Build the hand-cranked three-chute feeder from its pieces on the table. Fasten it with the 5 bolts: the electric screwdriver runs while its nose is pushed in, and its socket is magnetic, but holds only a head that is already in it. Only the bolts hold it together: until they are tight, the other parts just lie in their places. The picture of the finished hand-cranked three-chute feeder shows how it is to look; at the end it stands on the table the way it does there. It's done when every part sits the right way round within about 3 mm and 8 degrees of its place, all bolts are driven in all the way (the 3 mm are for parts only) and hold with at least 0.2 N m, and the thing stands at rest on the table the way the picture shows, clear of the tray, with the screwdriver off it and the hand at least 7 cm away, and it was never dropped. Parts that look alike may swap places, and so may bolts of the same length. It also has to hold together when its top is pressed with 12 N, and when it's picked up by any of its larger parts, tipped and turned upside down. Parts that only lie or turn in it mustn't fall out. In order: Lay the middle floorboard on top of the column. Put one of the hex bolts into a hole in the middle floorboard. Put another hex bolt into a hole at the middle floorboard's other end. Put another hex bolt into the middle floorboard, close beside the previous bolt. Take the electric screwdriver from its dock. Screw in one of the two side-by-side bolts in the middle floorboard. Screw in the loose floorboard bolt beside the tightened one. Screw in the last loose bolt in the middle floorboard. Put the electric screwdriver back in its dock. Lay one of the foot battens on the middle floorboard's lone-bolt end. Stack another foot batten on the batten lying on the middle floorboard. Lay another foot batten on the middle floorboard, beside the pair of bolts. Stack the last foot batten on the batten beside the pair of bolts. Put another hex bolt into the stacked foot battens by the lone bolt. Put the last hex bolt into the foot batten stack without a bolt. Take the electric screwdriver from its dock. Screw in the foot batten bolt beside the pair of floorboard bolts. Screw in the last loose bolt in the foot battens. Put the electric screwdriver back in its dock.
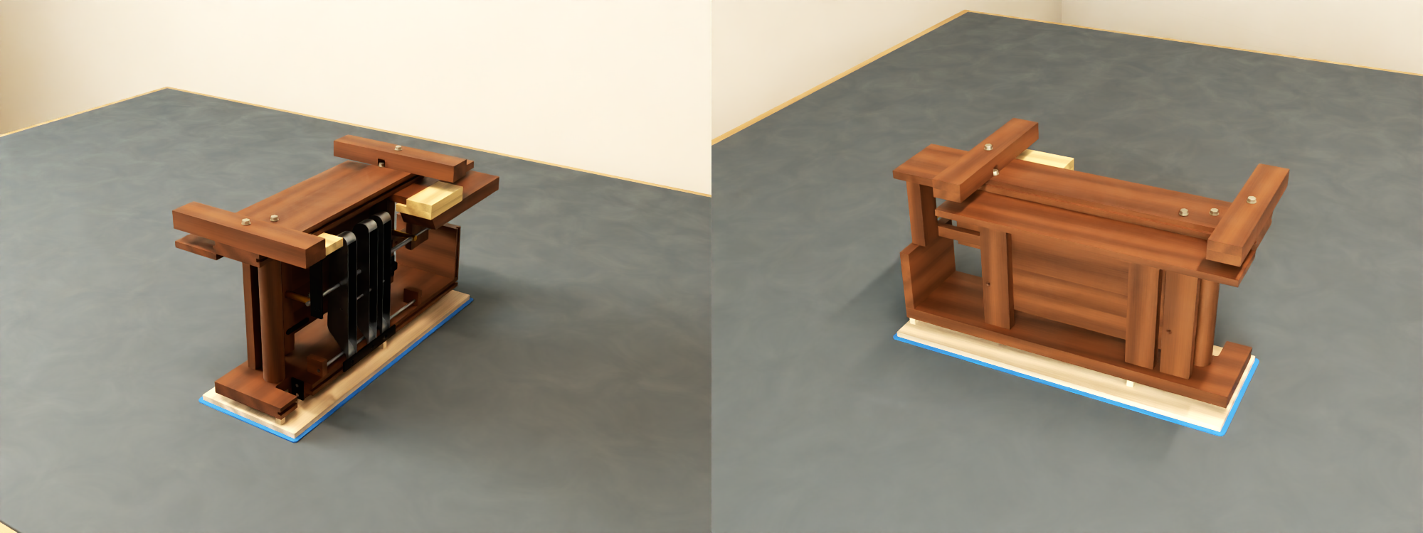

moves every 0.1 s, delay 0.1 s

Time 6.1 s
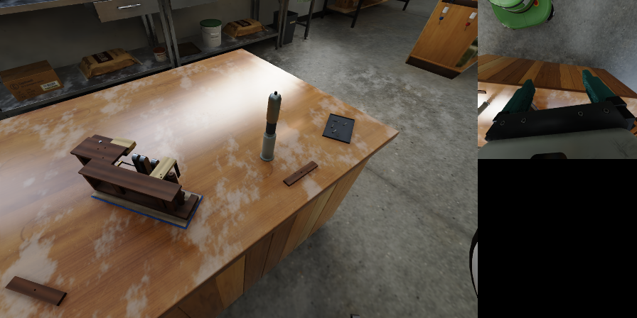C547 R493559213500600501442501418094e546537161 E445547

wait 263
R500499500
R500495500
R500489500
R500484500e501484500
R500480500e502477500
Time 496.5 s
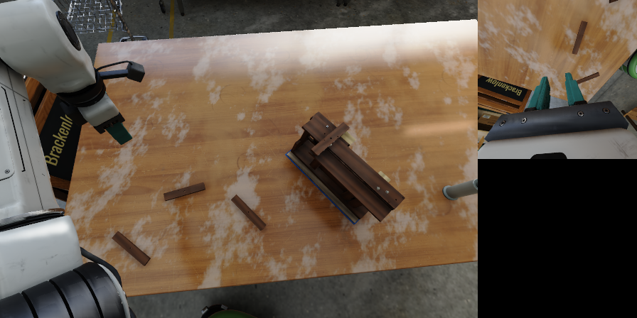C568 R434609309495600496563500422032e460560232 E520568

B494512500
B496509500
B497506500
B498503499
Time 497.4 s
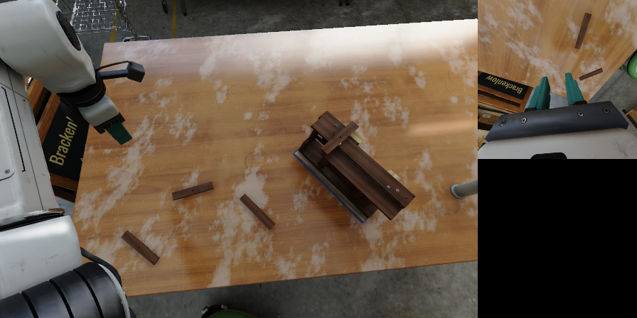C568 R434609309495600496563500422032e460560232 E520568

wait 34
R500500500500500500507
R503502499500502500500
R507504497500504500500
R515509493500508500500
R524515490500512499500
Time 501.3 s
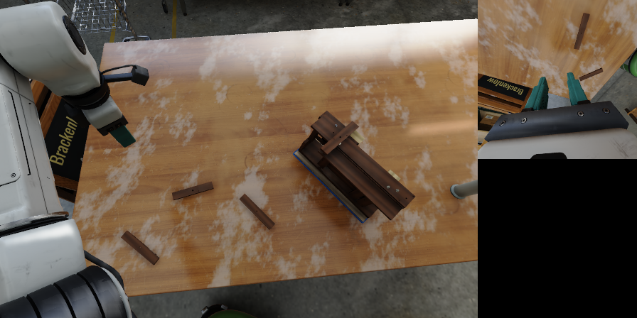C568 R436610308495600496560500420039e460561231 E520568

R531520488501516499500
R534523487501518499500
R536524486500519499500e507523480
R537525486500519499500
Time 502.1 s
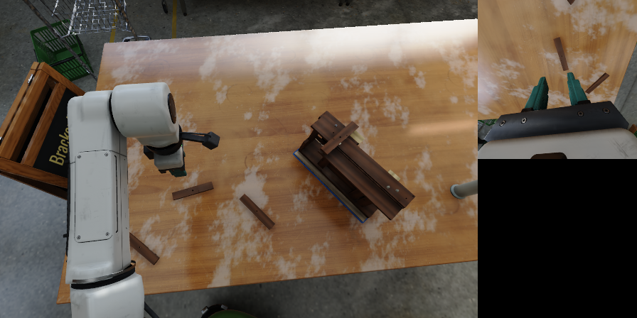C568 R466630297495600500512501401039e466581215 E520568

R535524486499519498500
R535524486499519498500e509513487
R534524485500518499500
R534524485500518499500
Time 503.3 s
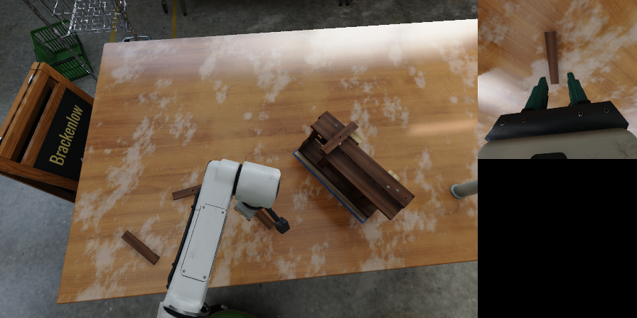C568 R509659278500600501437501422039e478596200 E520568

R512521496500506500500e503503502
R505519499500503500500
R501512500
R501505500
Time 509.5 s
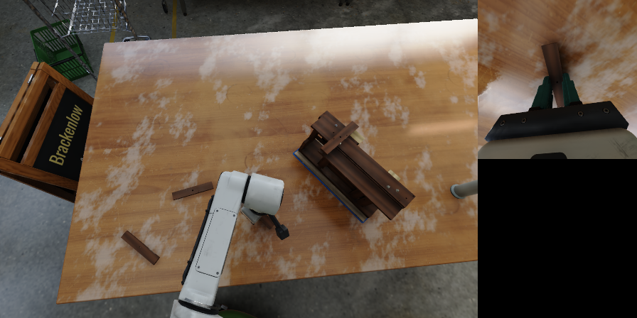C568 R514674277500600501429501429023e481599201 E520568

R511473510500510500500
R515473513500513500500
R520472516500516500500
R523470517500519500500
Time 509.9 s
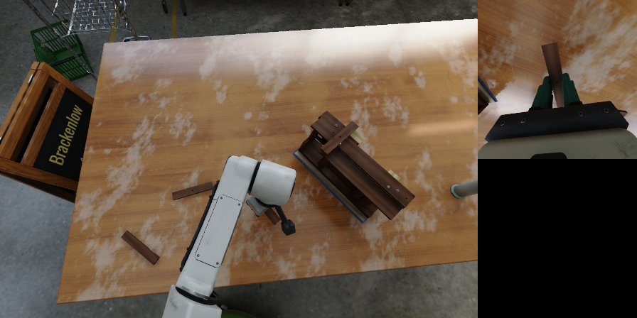C568 R518662281500600501420501440023e479596207 E520568

R524468518500520500500
R524467519500520500500e498484538
R524466519500520499500
R524466519499520499500
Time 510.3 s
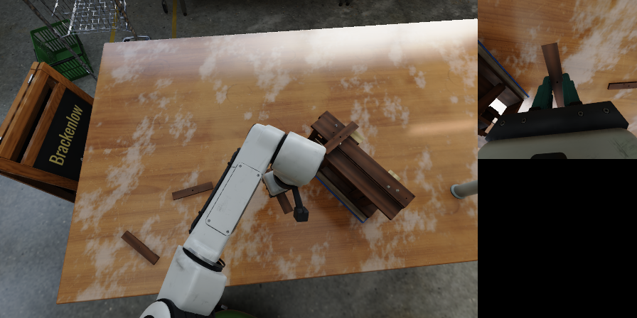C568 R528649288500600501406501465023e478590222 E520568

R525467519500521500500
R527468522500524500500
R532469525500529500500
R537473529500533500500e519471549
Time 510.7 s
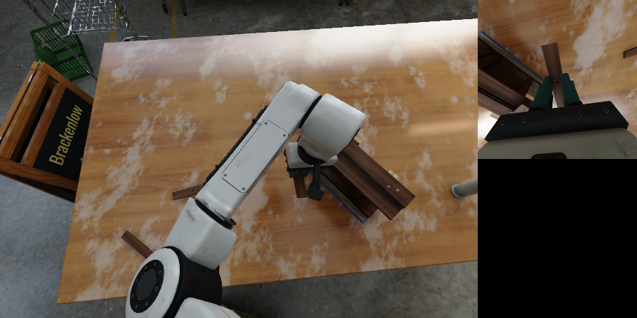C568 R539634297501600500400501496023e480582239 E520568

R540481531500535500500
R540488532500534499500
R538494530500532499500
R534498526501529500500
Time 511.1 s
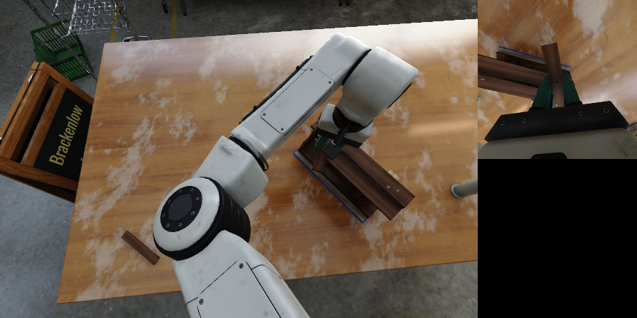C568 R555626310500600499411501545023e491571259 E520568

R527503521501523500500
R520507516500517500500
R512512510500511500500e514497508
R506514506501506500500
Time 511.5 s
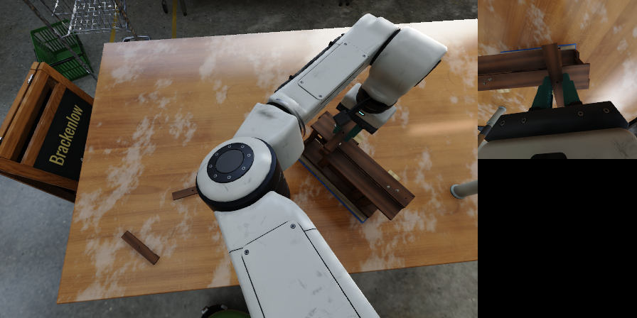C568 R567627319500600499432501573023e503566269 E520568

R502512503
R500508501
R500503500
hold
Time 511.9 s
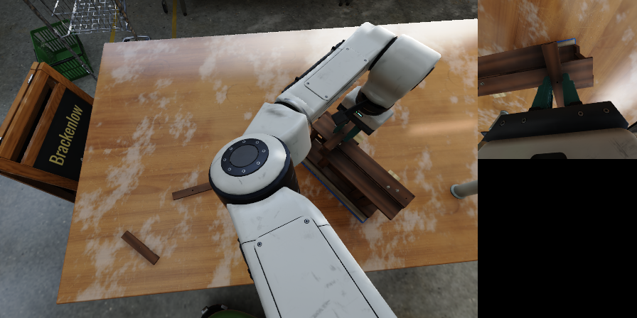C568 R569632321500600499436500577023e505567269 E520568

hold
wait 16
R500502499
R500504499
R500504499
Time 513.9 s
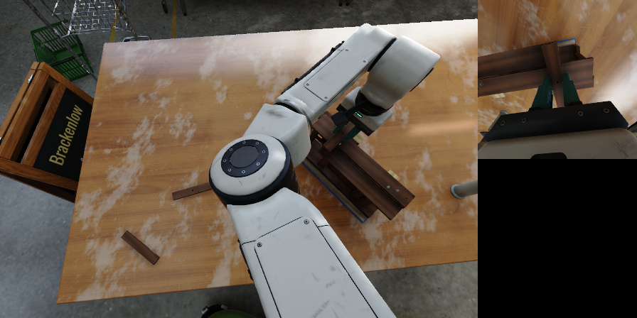C568 R569632321500600500436500577023e505567269 E520568

R500503499
R499502499
R499502499
R500502499
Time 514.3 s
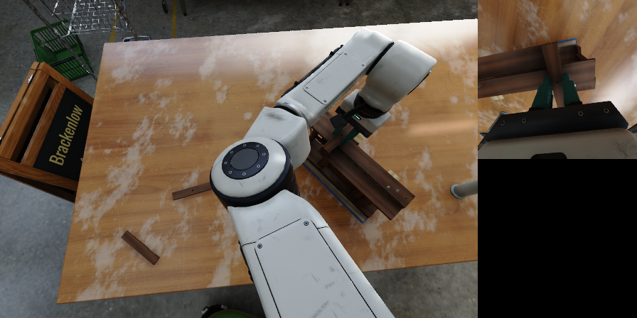C568 R569634321500600500436500577023e505568269 E520568

R500502500
R500502500500501500500
hold
R500502499500500500500
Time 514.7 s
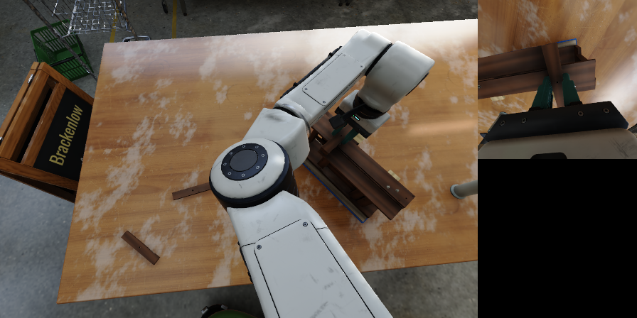C568 R569634321500600500436500577023e505568269 E520568

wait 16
R500501499
R500499500
hold
R501499500
R501500500
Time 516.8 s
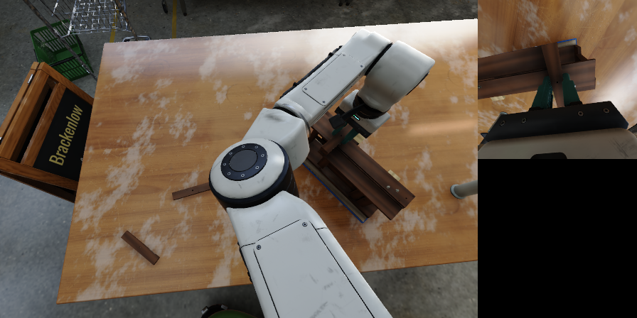C568 R569634321500600500436500577023e505568269 E520568

R500501500
hold
R500502500
hold
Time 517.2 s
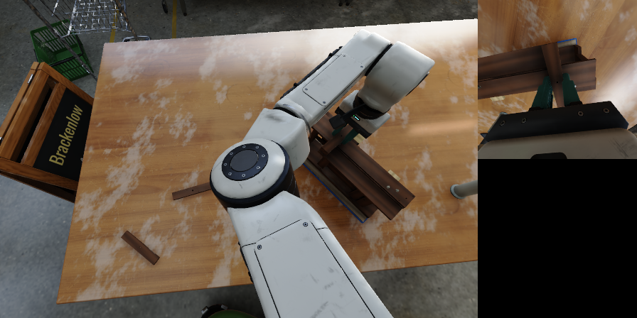C568 R569634321500600500436500577023e505568269 E520568

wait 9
R500501499500500500514
R500501499500500500509
hold
hold
hold
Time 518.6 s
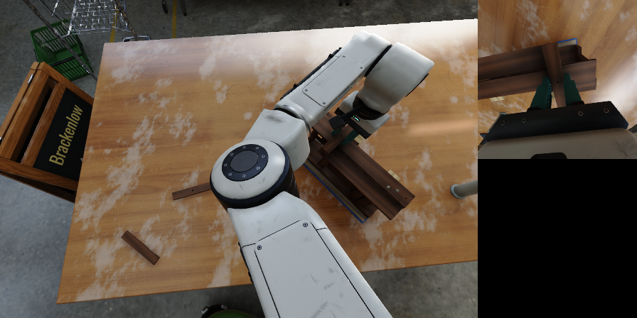C568 R569635320500600500436500577031e505569269 E520568

hold
R500496500
R500488500
R500479500
R500470500e495485506
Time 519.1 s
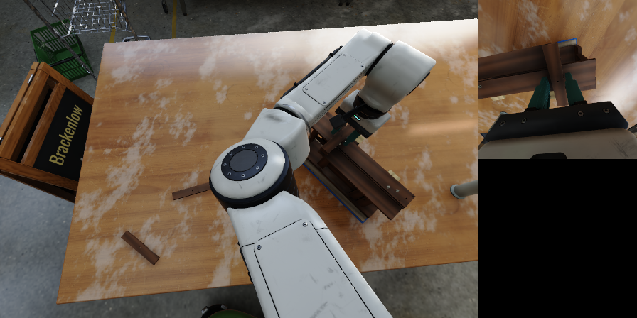C568 R569633320500600500436500577032e505568269 E520568

R500464499
R500458500
R501460500
R501470501
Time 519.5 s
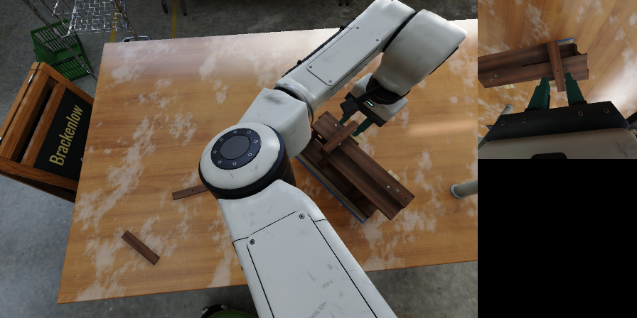C568 R569621320500600500436500577032e503562271 E520568

R500483500
hold
hold
R500500500
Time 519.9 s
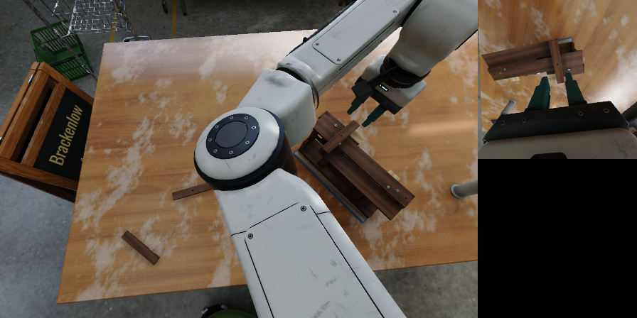C568 R569610321500600500436500577032e502558273 E520568

hold
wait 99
R498500499500500500507
R493502498500501500500
R485507496500502500500
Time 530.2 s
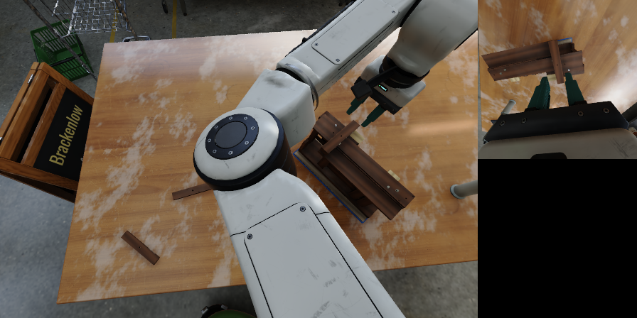C568 R569610320500600500436501577032e502558273 E520568

R474513493500503500500e478505487
R464519490500504500500
R458522489500504500500
R455524488500505500500
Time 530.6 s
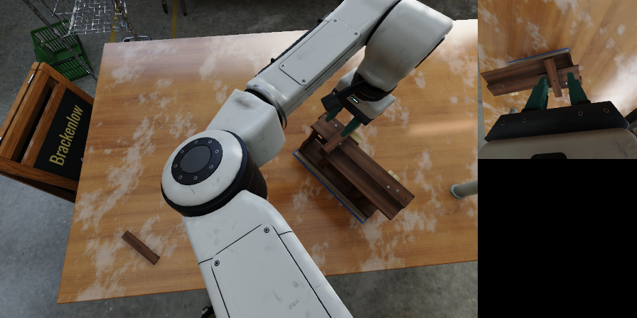C568 R556616317500600500440500580039e494561267 E520568

R454524489500505500500
R453525489500505500500e470508471
R453524489500505500500
R453524489500505500500
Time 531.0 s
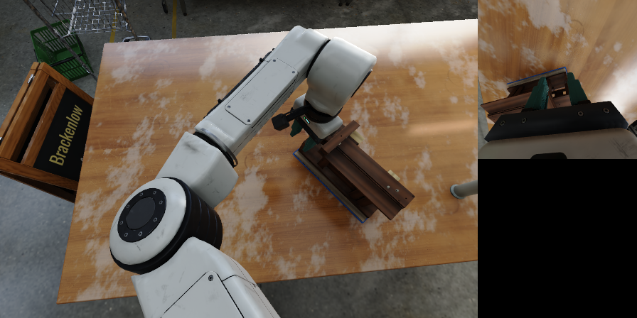C568 R537627313500600500446500584039e481565255 E520568

R454524489500505500500
R454525489500505500500
R455525488500505500500
R455525487500505500500
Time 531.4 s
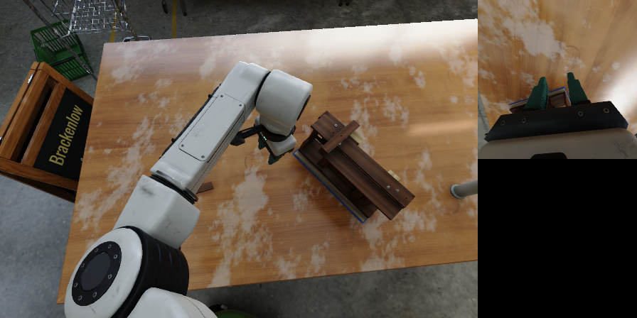C568 R517638308501600500453500588039e471569242 E520568

R455524488500506500500e485501475
R454523488500505500500
R454523488500505500500
R455524488500505500500
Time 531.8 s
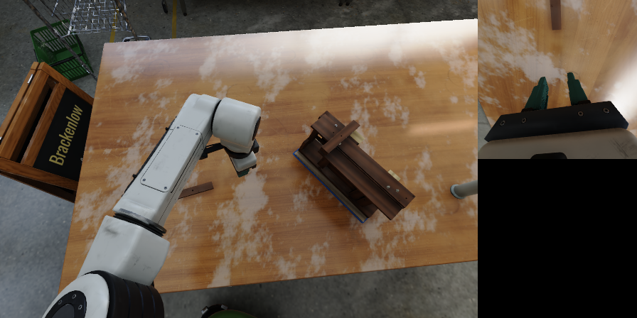C568 R497648303501600500460500591039e465570230 E520568

R454523488500505501500
R454522487500505501500
R457521487500505500500
R463522490500504500500
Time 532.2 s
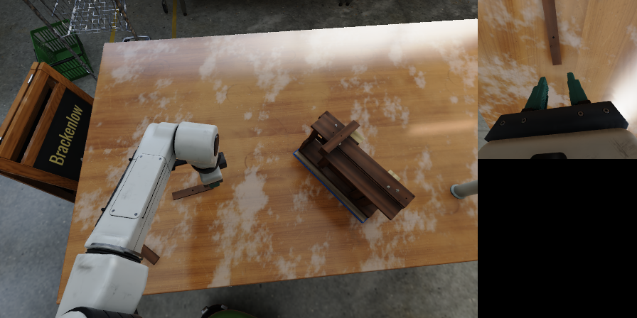C568 R478658297500600500467500594039e462572222 E520568

R472523493500503500500
R482523495500502500500
R491520498
R497515500
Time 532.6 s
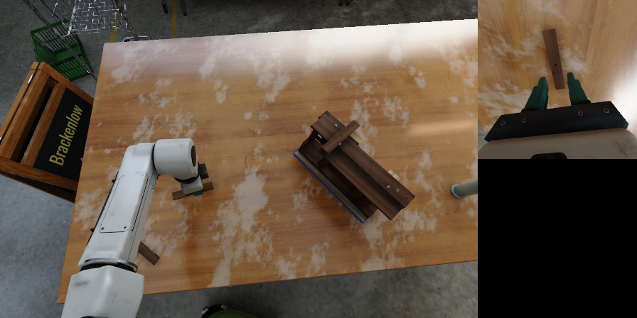C568 R467668294501600500471501596039e463575219 E520568

Re501500502
R500501500
hold
hold
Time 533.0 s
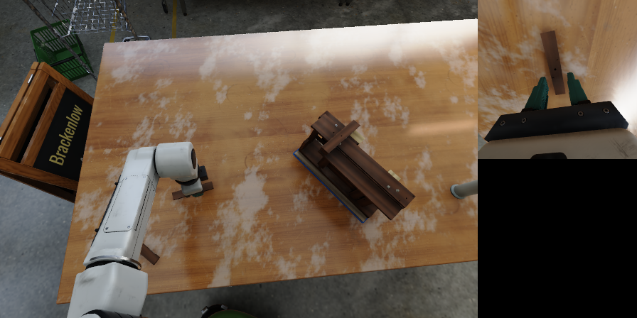C568 R467670294500600500471500596039e464576220 E520568

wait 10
R500501500
R501507500
R502513500
R502513500
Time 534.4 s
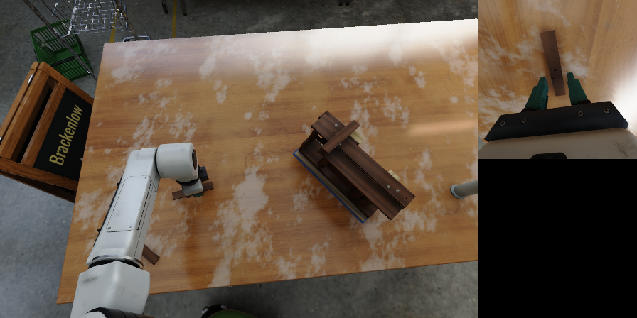C568 R467673294500600500471500596039e465577220 E520568

R501510499501500500500
R501505499
hold
R500500500
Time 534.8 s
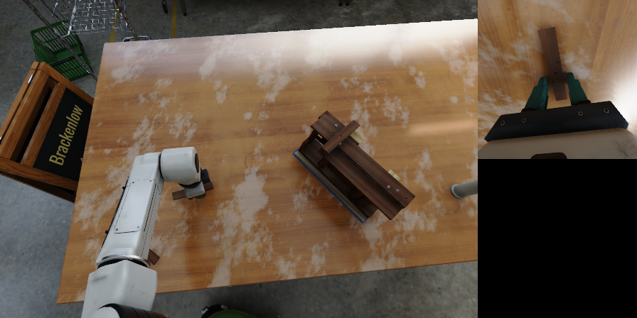C568 R468676294500600500471500596039e466579221 E520568

R500500500500500500461
hold
hold
hold
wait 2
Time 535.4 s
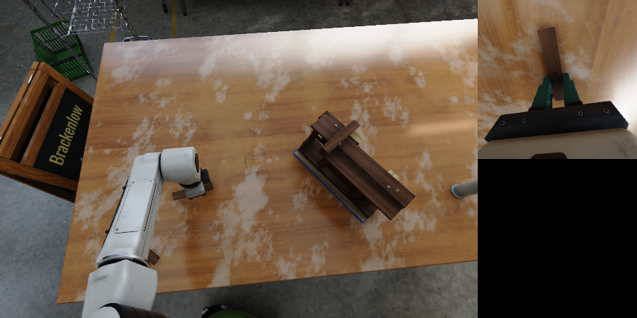C568 R468676294500600500471500596024e467579221 E520568

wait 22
R500498500
R500494500
R500488500
R503481500500502500500
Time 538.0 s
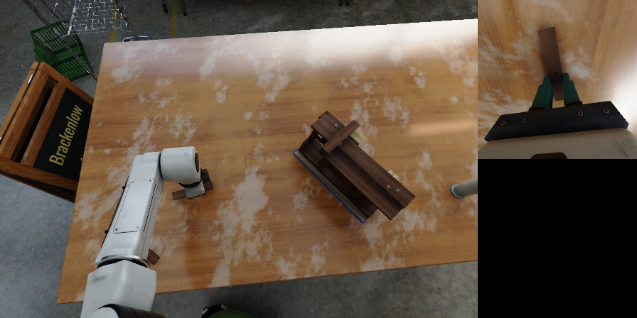C568 R468675294500600501471500596023e466579221 E520568

R509478499500506500500
R517480498500510500500
R523483496499513500500e493490499
R530484495499517500500
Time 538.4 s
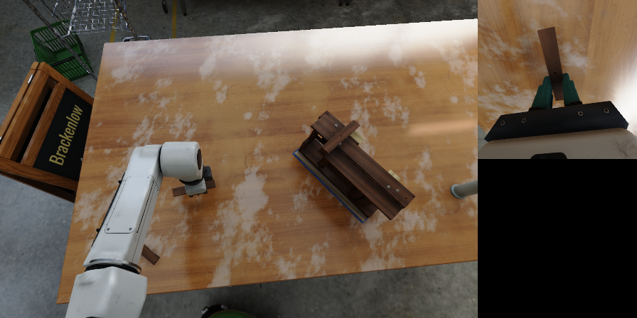C568 R471667294500600501479499598023e463575218 E520568

R534482495500520500500
R537481495500522499500
R537481495499522499500
R537481495500522500500
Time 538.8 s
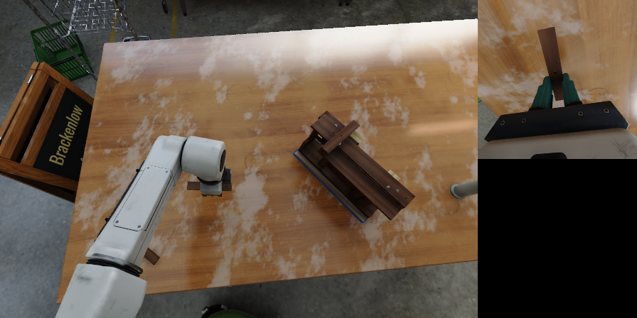C568 R485660292500600501507499600023e460572218 E520568

R537480494500522500500
R536480494500521500500
R536481494499521499500
R536481494499522500500e501488519
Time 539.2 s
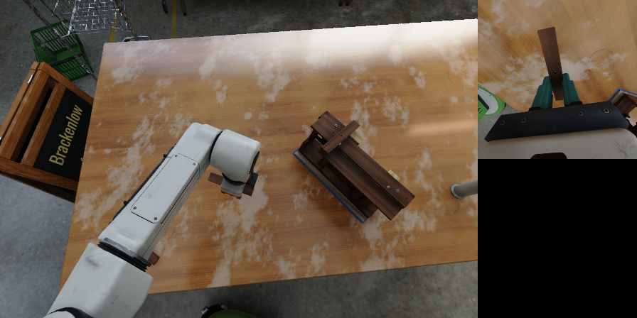C568 R499652290500600501534499594023e459568222 E520568

R537480495500522500500
R537480495500521500500
R536481494500521499500
R537481494499522499500
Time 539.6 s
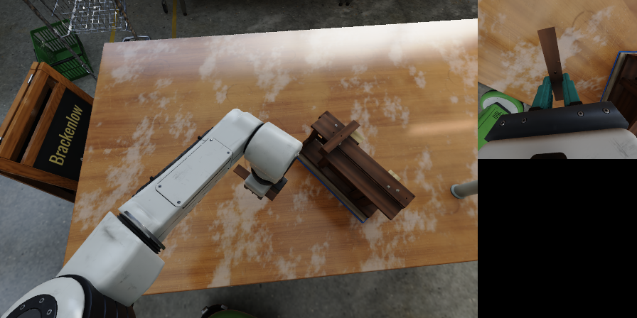C568 R515644288500600500562500578023e460563230 E520568

R538481495499522500500
R539481495500521500500
R537480494500521500500
R536479495500522500500
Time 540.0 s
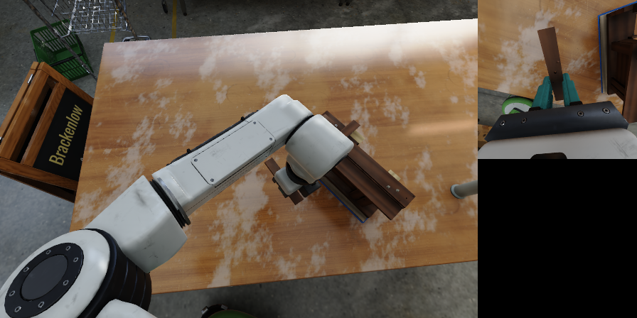C568 R533635285500600500586500551023e465559241 E520568

R538480495500523500500
R543483494500525500500
R547485493500527500500
R551488492500529500500
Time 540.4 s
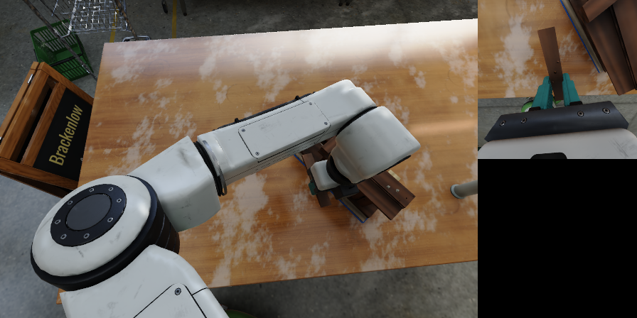C568 R549627283500600500598500519023e473555254 E520568

R553490492500531499500
R553495493500531499500e545493533
R550500493500530500500
R546503493500528500500
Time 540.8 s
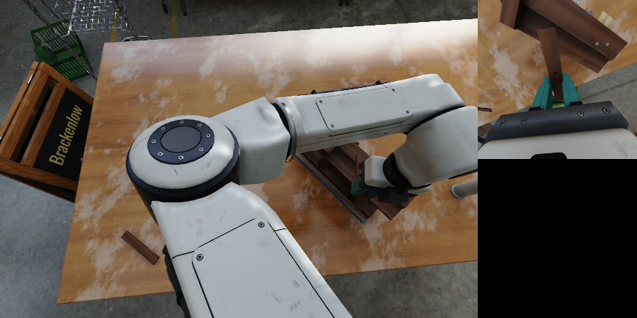C568 R572623280500600500597500474023e490552269 E520568

R542505494500525499500
R539506495500523499500
R536506494500521500500
R530508495500518500500
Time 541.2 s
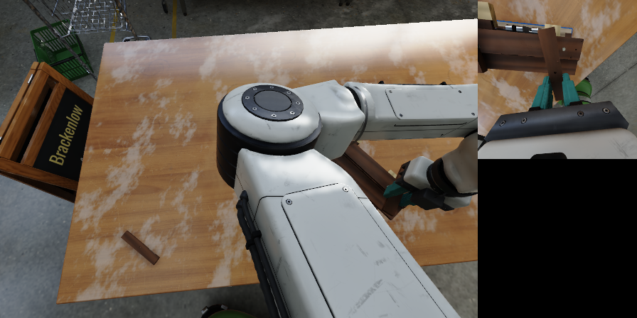C568 R590625277500600500580500440023e508552277 E520568

R522510496500514500500
R513513498500508500500
R507514499500504499500
R503511500
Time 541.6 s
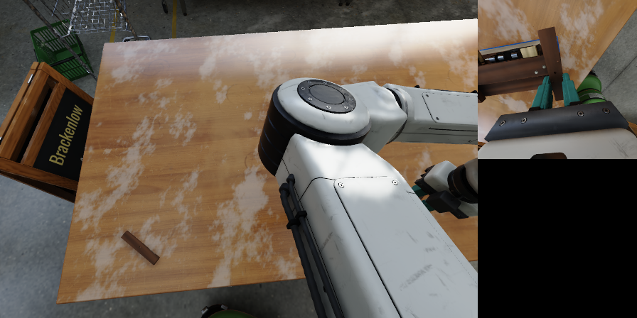C568 R600629275499600499566500425023e519554279 E520568

R500507500
hold
hold
hold
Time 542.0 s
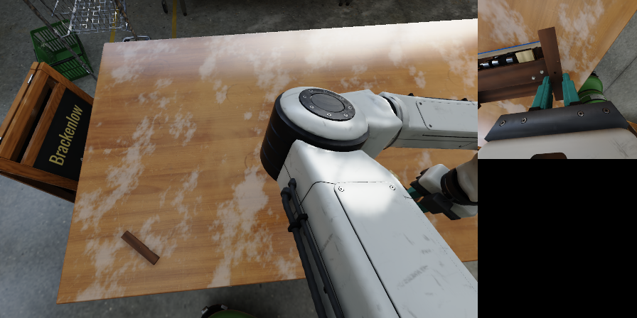C568 R601633276500600499565499424023e520556279 E520568

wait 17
R500501500500500501500
R500504500
R499506501
R499505501
